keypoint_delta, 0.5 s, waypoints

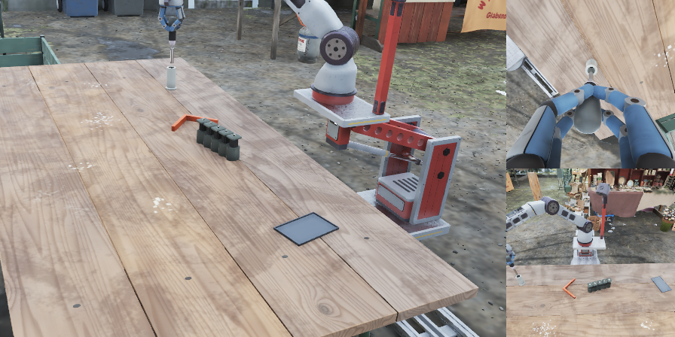R -295 524 2352, 3 100 9, -100 2 6, 0, tips 22 -2 141, 18 8 142, -18 7 143, -18 -13 146. Base. Camera 1544, 3 44 90, 100 -7 0

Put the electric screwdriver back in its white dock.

R499560495500499498500499498t497519487i500463475m500465473r500547466 B500500500
